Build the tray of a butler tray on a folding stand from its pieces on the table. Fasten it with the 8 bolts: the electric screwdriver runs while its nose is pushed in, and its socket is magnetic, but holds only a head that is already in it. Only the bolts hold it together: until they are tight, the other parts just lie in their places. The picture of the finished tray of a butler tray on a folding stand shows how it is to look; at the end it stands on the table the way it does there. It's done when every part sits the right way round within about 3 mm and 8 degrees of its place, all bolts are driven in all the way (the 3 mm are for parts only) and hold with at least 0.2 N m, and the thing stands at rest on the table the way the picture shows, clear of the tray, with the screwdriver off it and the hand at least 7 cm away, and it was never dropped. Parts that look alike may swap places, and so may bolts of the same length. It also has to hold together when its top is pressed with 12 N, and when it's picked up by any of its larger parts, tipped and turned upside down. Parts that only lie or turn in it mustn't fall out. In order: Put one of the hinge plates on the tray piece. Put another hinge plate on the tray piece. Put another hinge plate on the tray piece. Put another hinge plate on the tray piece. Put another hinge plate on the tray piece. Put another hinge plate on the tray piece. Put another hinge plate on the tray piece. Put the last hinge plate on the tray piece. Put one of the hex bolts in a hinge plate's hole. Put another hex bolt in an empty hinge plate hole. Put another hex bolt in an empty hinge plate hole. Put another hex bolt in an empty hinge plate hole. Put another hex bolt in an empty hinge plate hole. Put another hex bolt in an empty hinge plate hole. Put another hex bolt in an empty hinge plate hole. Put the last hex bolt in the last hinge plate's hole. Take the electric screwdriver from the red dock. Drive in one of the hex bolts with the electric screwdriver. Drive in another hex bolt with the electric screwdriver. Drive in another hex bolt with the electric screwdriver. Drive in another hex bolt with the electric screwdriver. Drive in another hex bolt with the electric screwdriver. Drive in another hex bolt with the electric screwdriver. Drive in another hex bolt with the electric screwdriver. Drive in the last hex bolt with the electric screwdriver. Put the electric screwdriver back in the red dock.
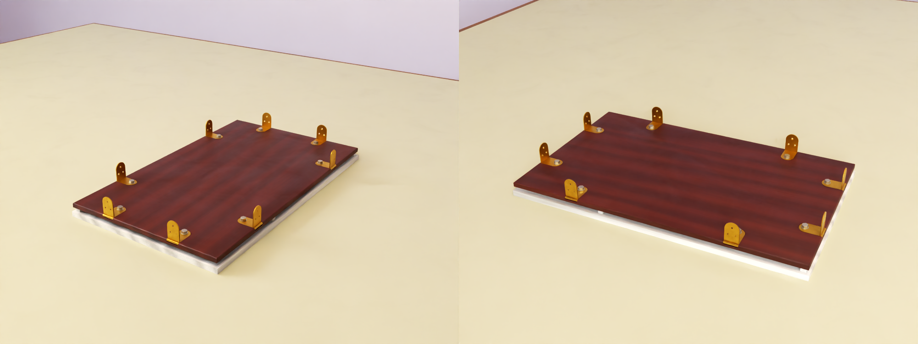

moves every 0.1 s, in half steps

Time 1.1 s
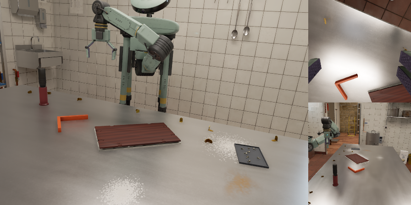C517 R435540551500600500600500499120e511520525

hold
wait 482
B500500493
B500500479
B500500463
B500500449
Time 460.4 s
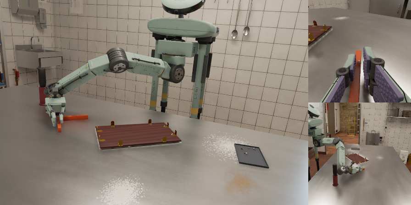C517 R408597470542523412410500457012e461538522

R500500500500500500497
R500502500
hold
hold
R500504500500500500491
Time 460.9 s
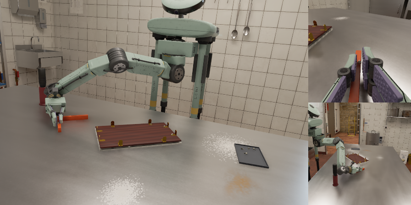C517 R408597470542522412410500457008e461538522

hold
R498504501
hold
hold
hold
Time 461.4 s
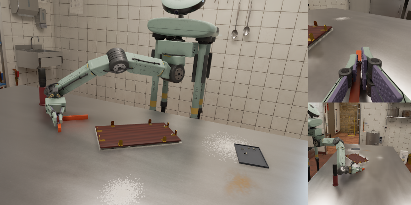C517 R409597470542522412410500457006e461538522

hold
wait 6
R498496501
R498480501
R503466501504500498500
R510464498512502492500
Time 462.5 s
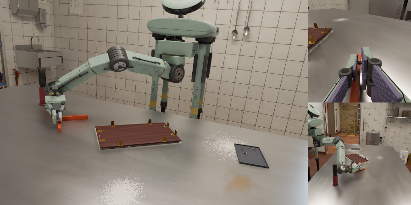C517 R408594471542523412410501457006e462535522

R516468493519506485500
R521474488524508480500e534466474
R524476485528510479500e542472466
R528480483530510478500
R528482485530512478500
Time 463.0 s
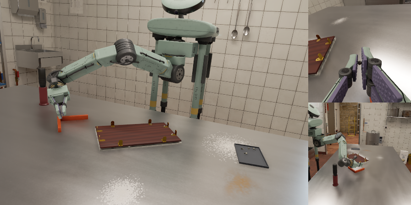C517 R414587468540536416409525467006e471526515

R528486485528512479500
R530490484528514479500e548484465
R531492482529514481500
R533494481529516481500
R532494483529516481500e546482475
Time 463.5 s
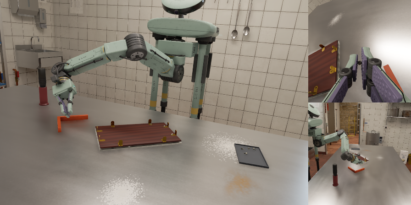C517 R422584463537550421413548489006e483519508

R532496483529518481500e552496468
R532500483529518481500
R532502483527520481500e548494476
R533500485528520483500
R535502484528522483500e555506471
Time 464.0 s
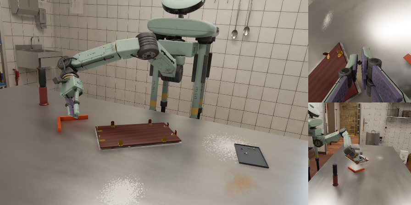C517 R431583459534563430423561518006e496517501

R533502481526522484500
R535502480526522484500e554504478
R534500483525524487500e554510478
R532500483527526486500e555518475
R532500483525526487500
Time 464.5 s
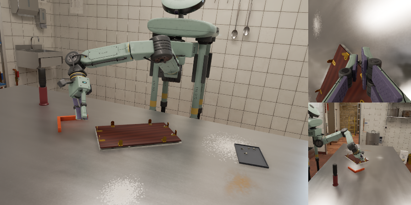C517 R440584455528574439439563549006e511520494

R532498483525526487500
R532500483523526488500
R532502483524526489500e547512488
R534502483524528489500e551528482
R538500481525528491500
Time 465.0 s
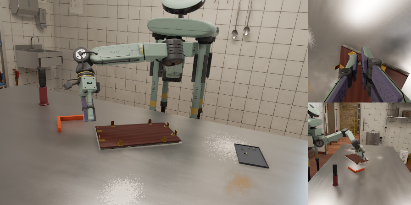C517 R448584450523584450461555574006e524522491

R535500480523528492500
R534500483523530492500
R532502483521532493500
R529502482521532493500
R530502484522530495500
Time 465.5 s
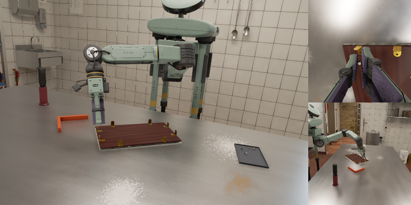C517 R457584446517591463489540591006e535524490

R530504484520530495500
R535504484521532497500
R535504484521534497500
R534504483519532498500
R530506484517532499500
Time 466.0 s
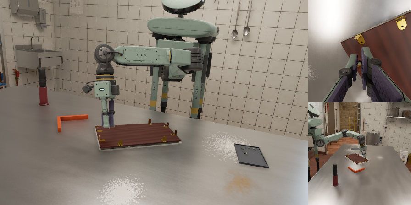C517 R466585441510597476517522596006e543528489

R528508485518534501500
R530510484518534501500
R530514484518534501500
R530514484517534503500
R528514485515534504500
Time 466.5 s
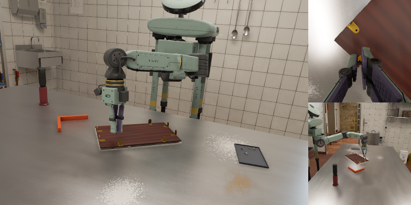C517 R474588437504599490546507588006e549533489

R530514484515532504500
R526514489512528503500
R518512492508520503500
hold
hold
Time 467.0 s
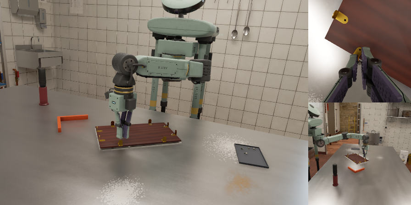C517 R479591435499600499564502577006e552538489

R500500500500500500500
hold
hold
hold
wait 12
R495504504502500499500
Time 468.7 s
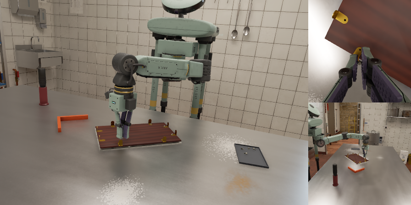C517 R479591435499600499564502577006e552538489

R485510511
R483516512502498499500
R490522507
R496522502
R499516498
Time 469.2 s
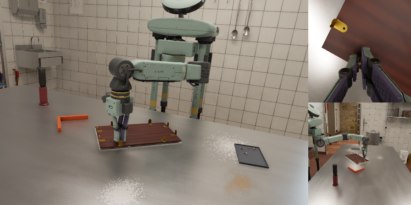C517 R476595437500600500563500578006e551540488

R499508498
R500504500
R501504502
hold
hold
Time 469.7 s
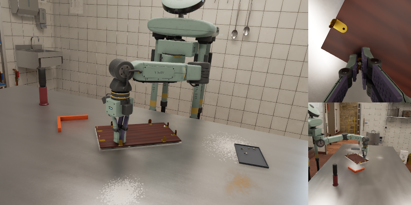C517 R476596437500600500563501578006e551540488

hold
hold
hold
hold
hold
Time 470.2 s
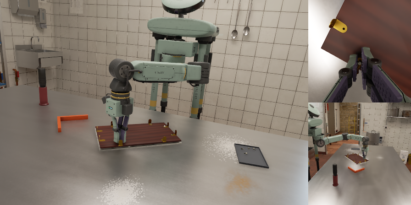C517 R476596437500600500563501578006e551540488

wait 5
R500502500
hold
R500500500
R498500501503500501500
R499500503504500500500
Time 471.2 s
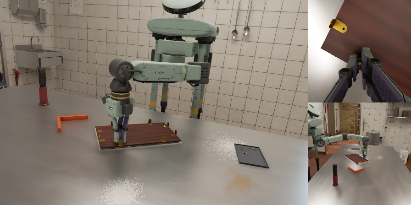C517 R476596437499600500563500578006e551540488

hold
R500502500
hold
R500502500
R501502502
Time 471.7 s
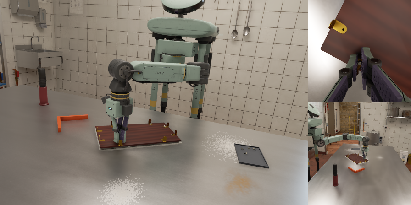C517 R476596437500600502563499578006e550540488

R501502502
R500502500
hold
hold
hold
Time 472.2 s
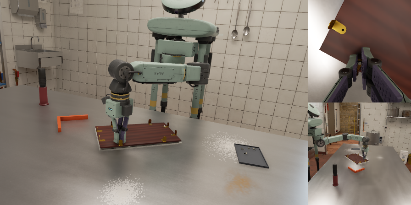C517 R476597437500600502563499578006e550541488

hold
hold
hold
hold
hold
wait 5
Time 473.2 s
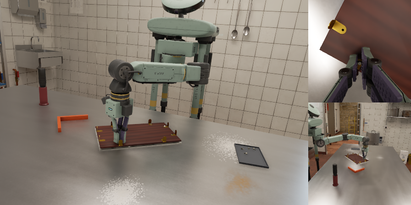C517 R476597437500600502563499578006e551541488

hold
R500500500499500498500
R500500500497500497500
hold
R500502500
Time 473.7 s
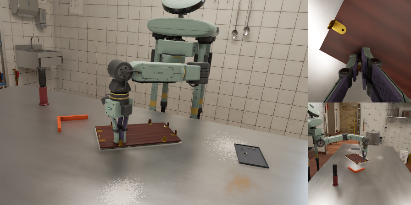C517 R476597437501600500563499578006e550540488

hold
hold
R500502500
hold
hold
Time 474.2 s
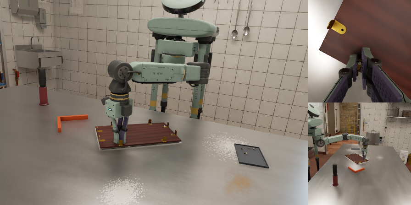C517 R476597437501600500563499578006e550540488

hold
hold
hold
hold
hold
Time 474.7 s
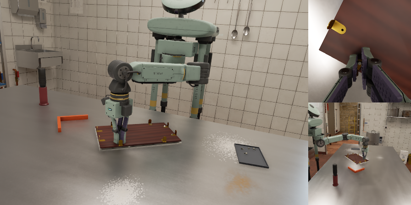C517 R476597437501600500563499578006e550540488

hold
hold
hold
hold
hold
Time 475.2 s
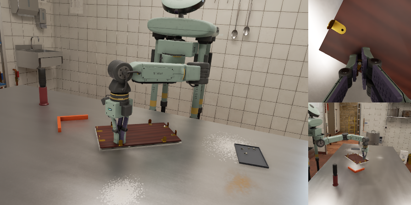C517 R476597437501600500563499578006e550540488

hold
hold
hold
hold
R500502500500500500514
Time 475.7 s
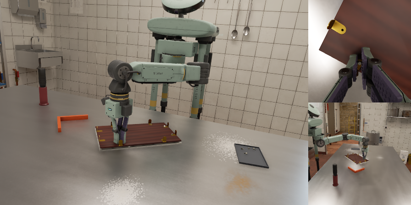C517 R476597437501600500563499578006e550540488

R500502500500500500505
hold
R499502498
hold
hold
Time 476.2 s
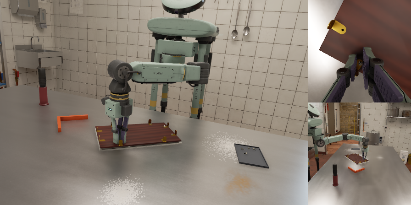C517 R476597437501600500563499578011e550540488

hold
hold
hold
hold
hold
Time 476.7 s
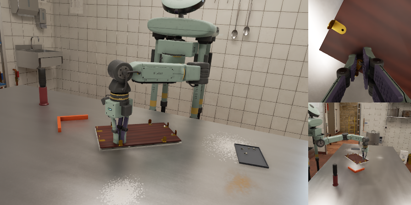C517 R476597437501600500563499578011e550540488

hold
hold
hold
hold
hold
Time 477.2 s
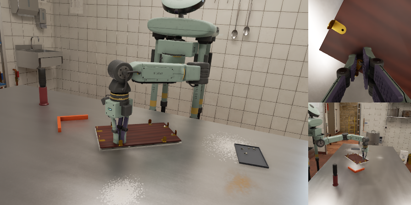C517 R476597437501600500563499578011e550540488

hold
hold
hold
hold
hold
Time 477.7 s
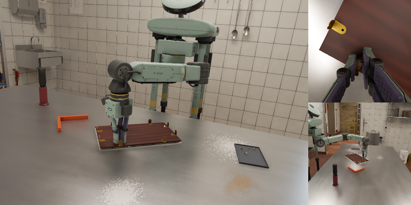C517 R476597437501600500563499578011e550540488

hold
hold
hold
hold
hold
